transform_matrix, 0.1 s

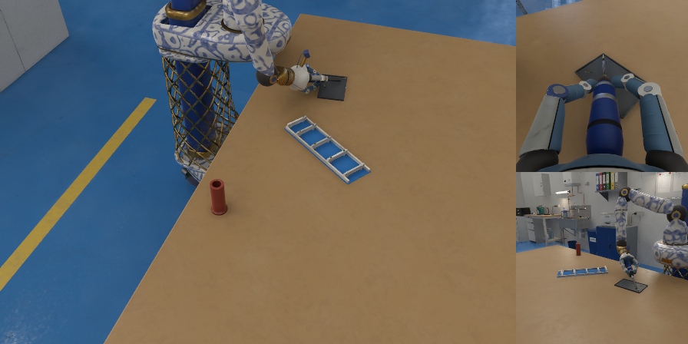R 379 -86 48, 53 73 -43, 56 -68 -47, 20, tips 0 -16 146, 22 10 146, -10 8 145. Base. Camera 668 -1551 1056, -24 67 -71, 94 33 -1
matrix: 0.633 0.560 0.535 0.379 -0.010 -0.685 0.729 -0.086 0.774 -0.466 -0.428 0.048; gripper: 0.020; thumb: 0.000 -0.016 0.146; index: 0.022 0.010 0.146; middle: -0.010 0.008 0.145
base: 0.000 0.000 0.000

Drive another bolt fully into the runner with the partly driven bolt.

matrix: 0.634 0.560 0.534 0.378 -0.007 -0.686 0.728 -0.086 0.773 -0.465 -0.431 0.048; gripper: 0.019; thumb: 0.002 0.009 0.130; index: -0.018 -0.011 0.116; middle: 0.022 -0.006 0.119
base: 0.002 0.006 0.000
